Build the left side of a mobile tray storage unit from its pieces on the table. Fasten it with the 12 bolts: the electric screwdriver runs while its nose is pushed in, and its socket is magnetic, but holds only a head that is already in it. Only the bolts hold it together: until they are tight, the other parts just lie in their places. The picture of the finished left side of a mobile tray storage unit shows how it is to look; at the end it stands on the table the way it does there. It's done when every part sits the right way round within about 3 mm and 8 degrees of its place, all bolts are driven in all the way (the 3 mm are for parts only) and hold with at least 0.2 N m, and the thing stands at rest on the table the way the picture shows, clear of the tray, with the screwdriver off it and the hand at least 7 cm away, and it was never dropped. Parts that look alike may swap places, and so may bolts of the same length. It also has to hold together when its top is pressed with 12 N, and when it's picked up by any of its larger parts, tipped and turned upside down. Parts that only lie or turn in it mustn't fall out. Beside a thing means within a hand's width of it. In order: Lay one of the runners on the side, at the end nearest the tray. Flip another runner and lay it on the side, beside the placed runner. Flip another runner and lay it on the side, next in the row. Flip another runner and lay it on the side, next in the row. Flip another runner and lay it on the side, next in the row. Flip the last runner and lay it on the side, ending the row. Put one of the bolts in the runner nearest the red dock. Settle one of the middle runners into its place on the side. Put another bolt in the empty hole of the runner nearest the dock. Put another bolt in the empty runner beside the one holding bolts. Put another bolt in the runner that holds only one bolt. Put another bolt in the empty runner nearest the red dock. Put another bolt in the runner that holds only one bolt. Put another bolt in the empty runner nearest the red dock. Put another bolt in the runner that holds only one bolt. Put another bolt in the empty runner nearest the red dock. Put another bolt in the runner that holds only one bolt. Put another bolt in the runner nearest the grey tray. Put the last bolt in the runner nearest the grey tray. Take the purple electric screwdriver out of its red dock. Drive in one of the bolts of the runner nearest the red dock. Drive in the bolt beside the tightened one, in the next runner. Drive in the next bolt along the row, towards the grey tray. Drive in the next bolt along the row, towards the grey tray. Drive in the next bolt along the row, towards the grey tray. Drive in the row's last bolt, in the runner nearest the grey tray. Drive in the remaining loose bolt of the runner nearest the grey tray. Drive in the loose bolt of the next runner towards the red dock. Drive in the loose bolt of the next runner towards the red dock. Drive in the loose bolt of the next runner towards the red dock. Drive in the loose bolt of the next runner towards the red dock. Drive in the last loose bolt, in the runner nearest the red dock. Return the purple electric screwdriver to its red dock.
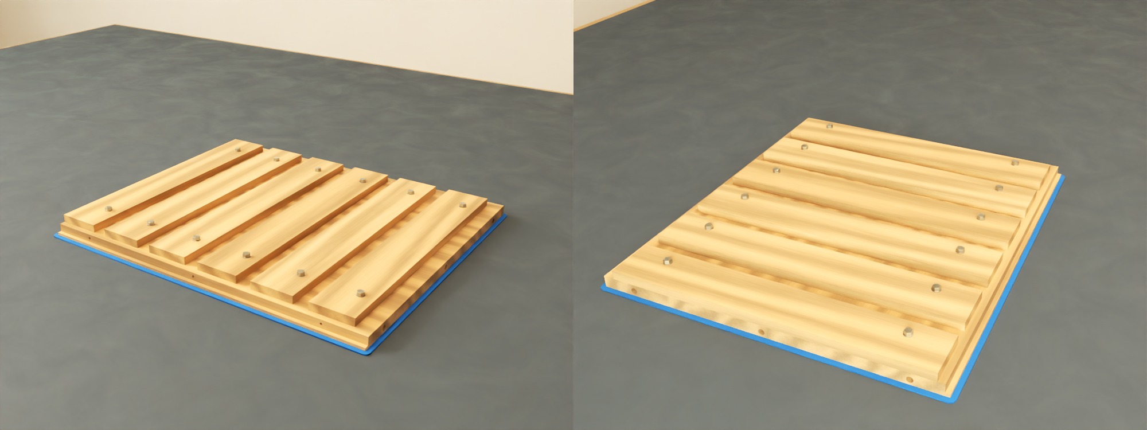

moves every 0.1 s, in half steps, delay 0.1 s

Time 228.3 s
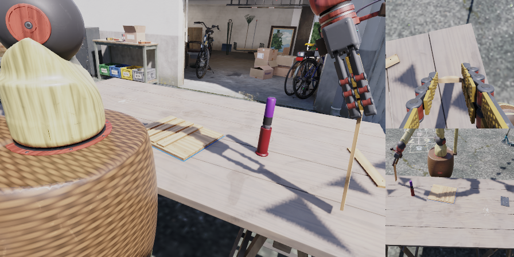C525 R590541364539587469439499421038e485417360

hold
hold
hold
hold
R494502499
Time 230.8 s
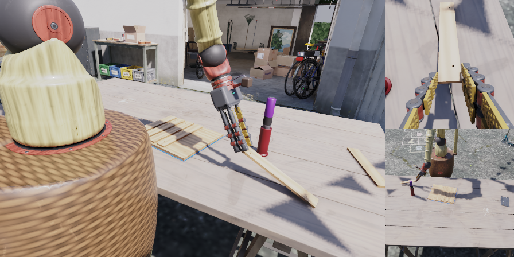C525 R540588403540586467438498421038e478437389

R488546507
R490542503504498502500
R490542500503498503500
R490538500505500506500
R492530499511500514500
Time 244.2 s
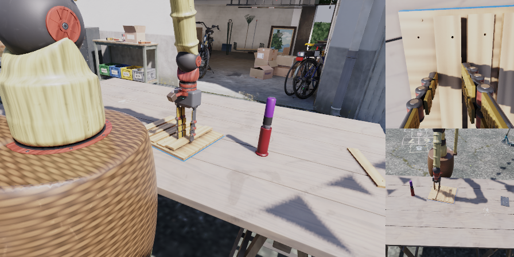C525 R496603447499600499421500561037e477437414

hold
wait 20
R499498496
R499500496
R501502494
R501502494
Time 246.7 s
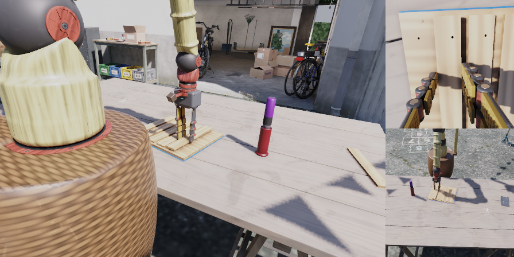C525 R496604447499600499421500561037e477437414

R499502496
R499502498
R500502500
R500496497
hold
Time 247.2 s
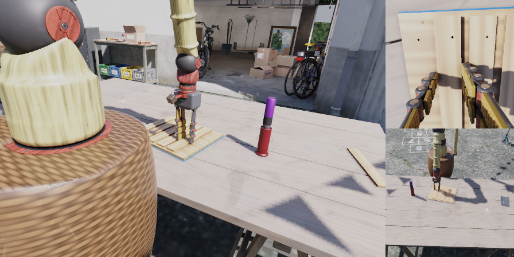C525 R496605446499600499421500561037e477438414

hold
hold
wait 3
R500498500
hold
hold
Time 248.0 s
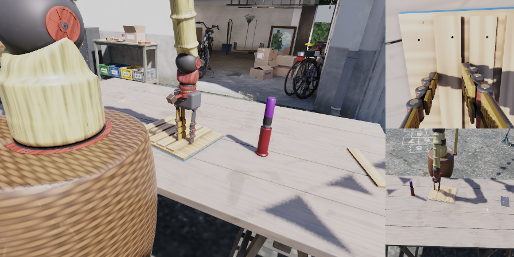C525 R496605446499600499421500561037e477438414

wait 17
R503496497
hold
R503500497
R500502497
R499502498
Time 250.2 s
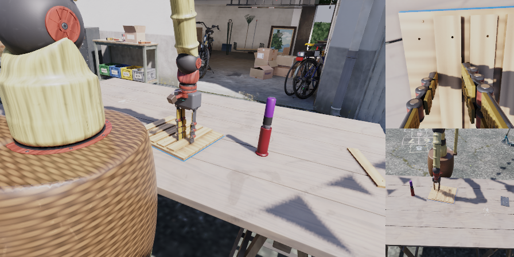C525 R496605447499600499421500561037e477438414

R499504496
R500496497
hold
hold
hold
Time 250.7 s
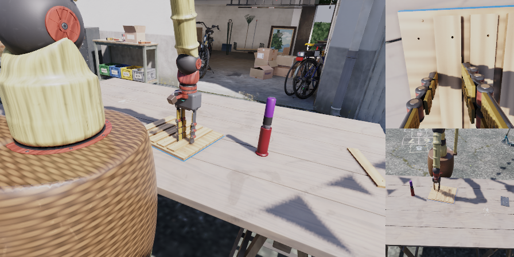C525 R496605447499600499421500561037e477438414

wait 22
R499498496500500500515
R499498496500500500504
hold
R499494496
R500490497
R500484497
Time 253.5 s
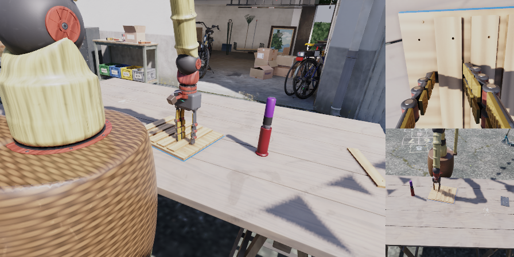C525 R496605446499600499421500561047e477438414

R502478496
R503472497
R502470499
R502474499
R500482497
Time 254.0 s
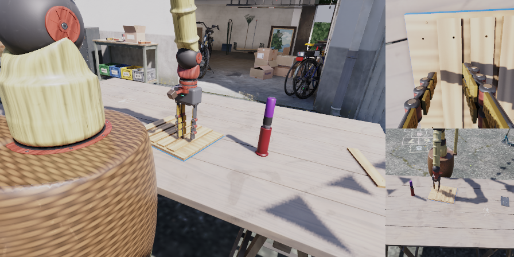C525 R496600446499600500421500561041e476434411

R500488497
hold
hold
hold
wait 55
B499492500
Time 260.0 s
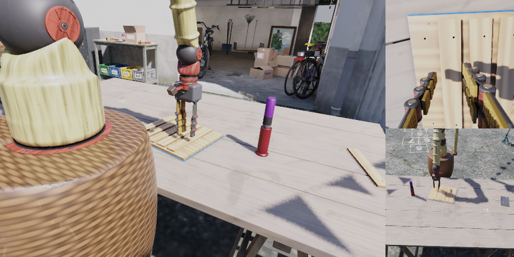C525 R496598446499600499421500561042e475432410

B497478500
B495465500
B494457500
B495457500
B496465500
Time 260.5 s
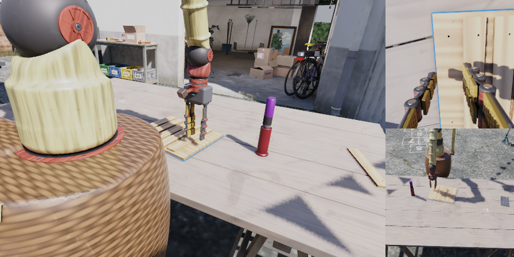C525 R505598440500600499421500561042e486432402

R492498506500500500500 B497480500
R491498505
hold
hold
hold
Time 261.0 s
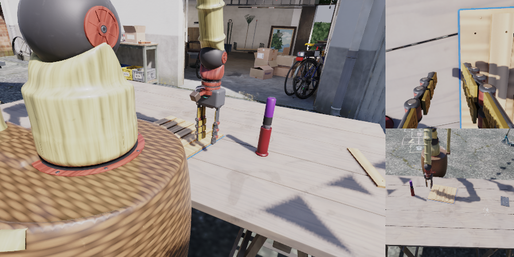C525 R514598433499600500421500561042e493432397

hold
hold
hold
hold
hold
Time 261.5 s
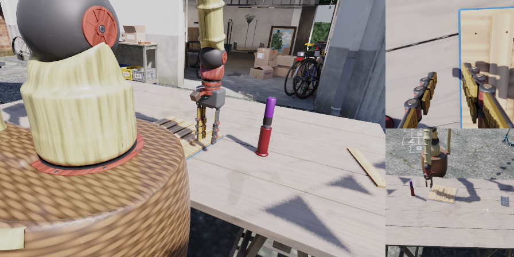C525 R515598433499600500421499561042e494432397

hold
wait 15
R502496496
R515496487500498500500
R533494473500496500500
R555494457500494500500
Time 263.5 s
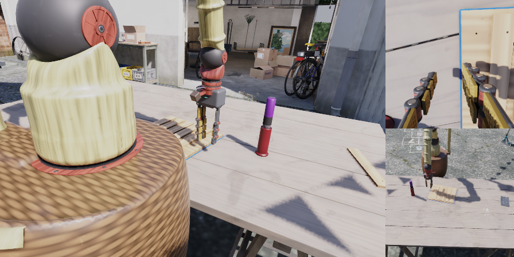C525 R515597433499600500421500561042e495432396

R572494443500492500500
R582494436500492500500
R585492433500490500500
R588492433499490498500
R589492435499490498500
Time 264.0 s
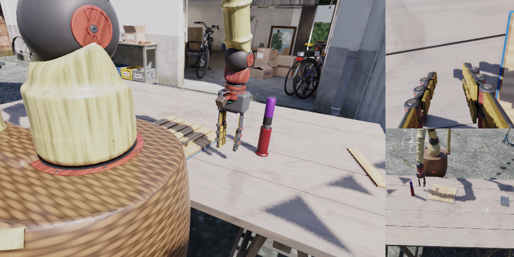C525 R532597420498600500417499556042e506432386

R591492438499490498500
R594492441499490498521
R595490448499490498500
R598488459499490498500
R603490468499490498500
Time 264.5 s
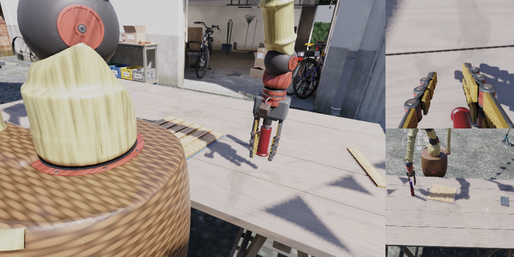C525 R559595403498600500412498547042e519433375

R606492475497490497500
R607492479497490497500
R607490482499490498500
R607490482499490498500
R603492483500492497500
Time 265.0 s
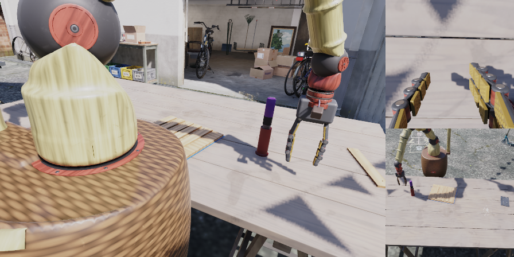C525 R588593396498600499408498538062e532440369

R599494486500492497500
R599496486500490497500
R601496482499490498500
R603494478500490497500
R605492476500490497500
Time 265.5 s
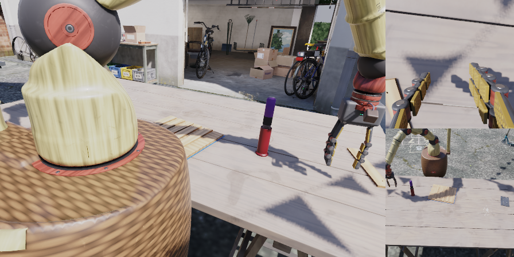C525 R615593392498600499405498530063e544452365

R603490480500490497500
R597490483500492497500
R587490486500492497500
R565490488500494497500
R542492491500496497500
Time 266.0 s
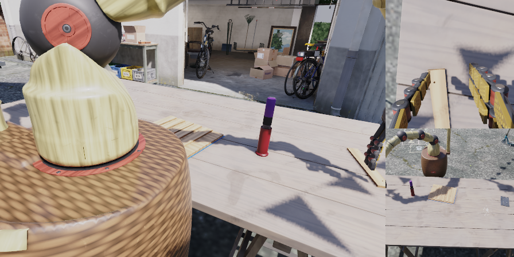C525 R642591387498600499402498522062e556469361

R519496495
R503496497
hold
hold
hold
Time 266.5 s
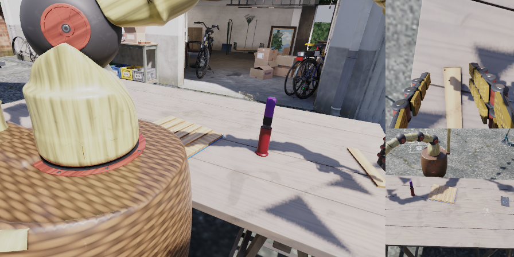C525 R649591386499600499402499520063e558474360

hold
hold
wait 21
R497500500500500500490
R497512503
R495526504
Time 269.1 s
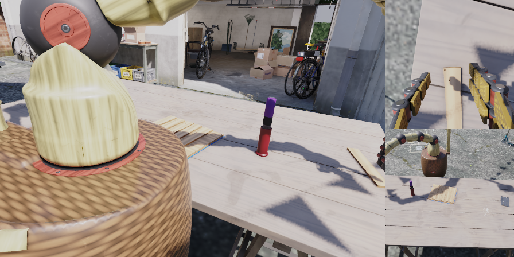C525 R649591386499600499402499520062e558474361

R495542507
R495550507
R494546505
R493536504
R493528501
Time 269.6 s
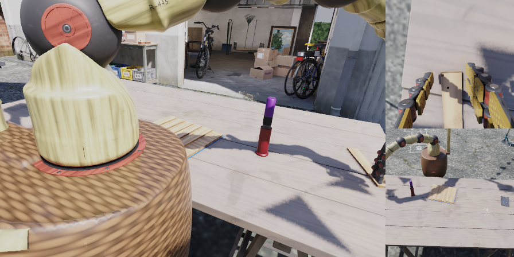C525 R648603387499600499402499520053e560482362

R493522498
R496510498
hold
hold
R497494500
hold
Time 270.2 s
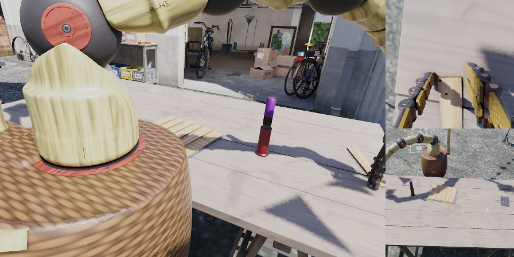C525 R648608387499600499402499520053e560485362

hold
R497496500
hold
R497498500
R497500500
R497502500
R497504500
R497504500
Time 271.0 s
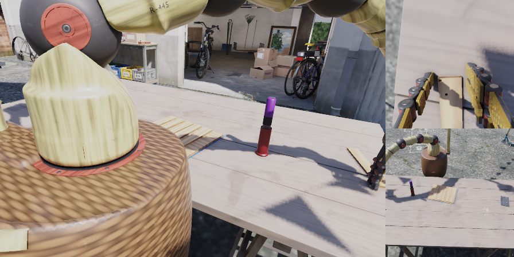C525 R648609388499600499402499520052e561486363

R496496498
hold
hold
hold
hold
hold
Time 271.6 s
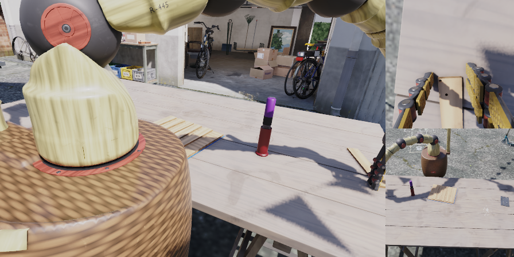C525 R648609388499600499402499520052e561486362

hold
R497496500500500500484
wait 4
R496496498
hold
hold
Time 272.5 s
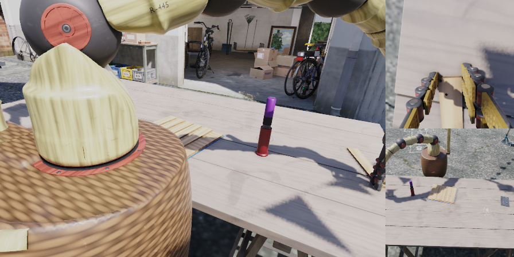C525 R648609388499600499402499520038e561486363

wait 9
R496484498
R494468499
R497450500
R497442500
R499426498
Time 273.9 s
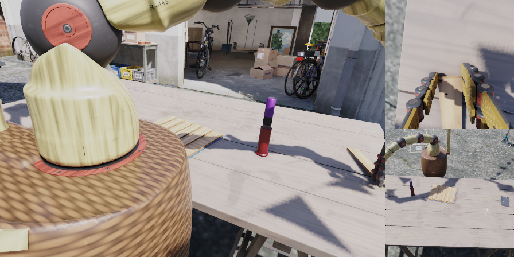C525 R648604387499600499402499520038e560482362

R501406494
R501392494
R503390497
R498392501
R494392502
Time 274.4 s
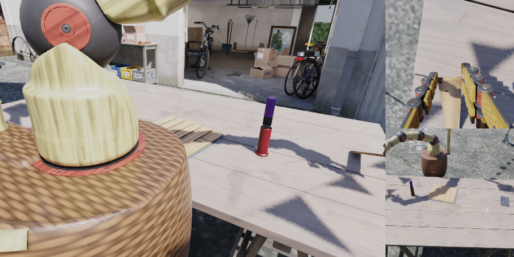C525 R648580387499600499402500520038e556467361

R493388501
R494386499
R494390502498498501500
R492396509496492501500
R481416521490484500500
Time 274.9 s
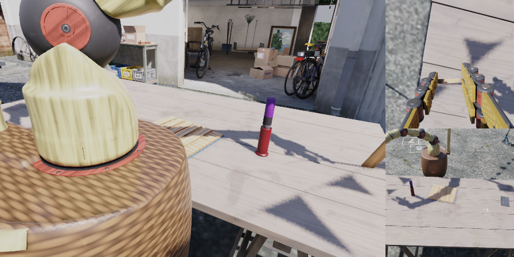C525 R648552387499600499402499520038e550454360

R468444531484474503500
R458470537480470504500
R458484537478468502500
R457494535479466499500
R455498534479466496500
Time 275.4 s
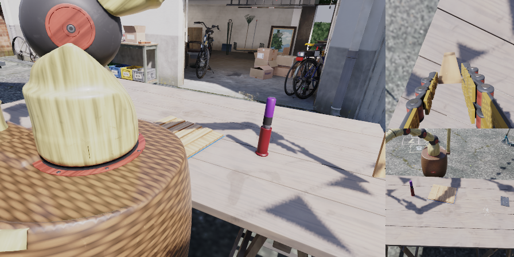C525 R640539395500599485400499497038e544449367

R453498534479466496500
R453498534481468495500
R454498532481468495500
R454498530481466492500
R454500532481466492500
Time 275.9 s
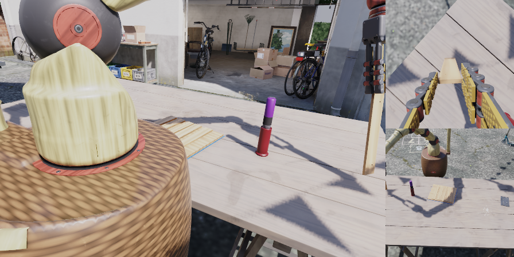C525 R629540405511594468406499467038e534442377

R455498534482468491500
R460500530485472491500
R465498523488476492500
R476498515491484495500
R488496505
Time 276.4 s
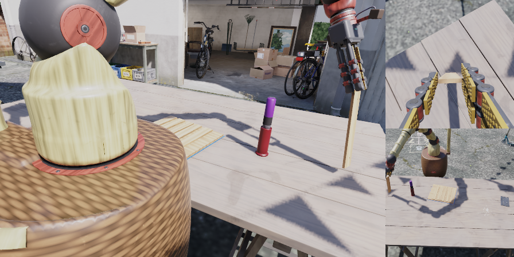C525 R619541413528587460418500442038e523435383

hold
hold
hold
hold
R494500499
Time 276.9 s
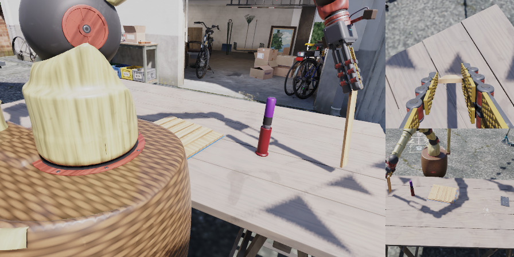C525 R618541413530586459420499440038e522435383

R496518498
R491536505
R475542526
R455536550
R442524565
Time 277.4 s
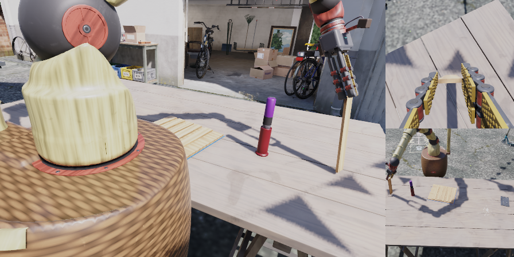C525 R617546415530586459420499440038e523438386

R440518569
R443518570
R446522567
R446530567
R448538566
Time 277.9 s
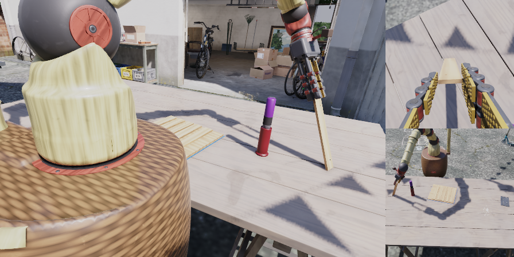C525 R602554434530586458420499440038e517442396

R449544565
R453550559
R455556555
R457562551
R458568547
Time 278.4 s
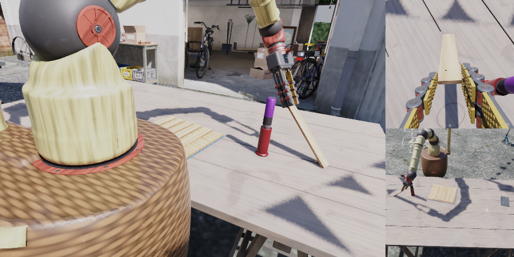C525 R589568451530586458420499440038e514452408

R463572540
R471572534
R477570529
R484560521503498500500
R487552513
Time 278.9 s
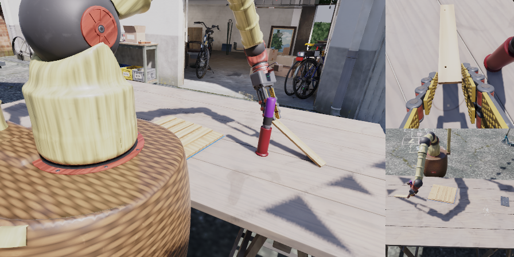C525 R581585461530586458420499440038e512467418

R489546509504500502500
R491546508504500502500
R495546507504500502500
R497542503507500505500
R500532500513500510500
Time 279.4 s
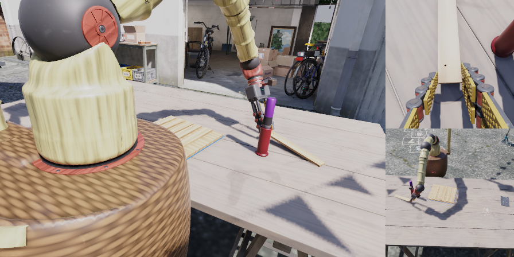C525 R578601465529587460420499440038e513477421

R500520497523500515500
R502510493529500520500
R504502492531500522500
R504500492530500524500
R501502494530500524500
